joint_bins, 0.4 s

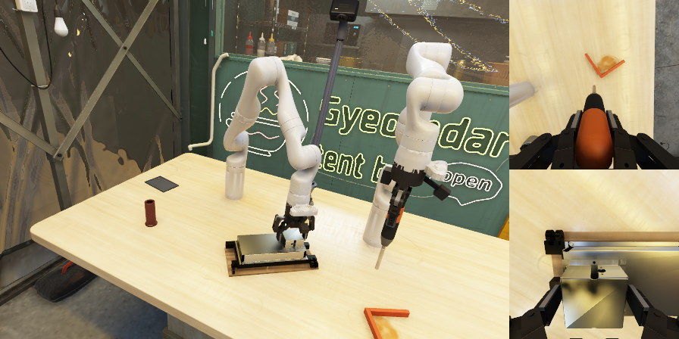R joints 47 38 -11 99 10 44 -26, 334 54 845, 0 0 -100, 60 -80 0, 85. L joints 19 7 22 95 -2 79 -78, 419 331 1089, -1 1 -100, 99 -15 -1, 35. Camera 1173 251 1484, -83 -36 -42, -43 90 8

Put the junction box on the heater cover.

128 126 127 127 127 131 128 254 128 128 128 128 128 128 128 76
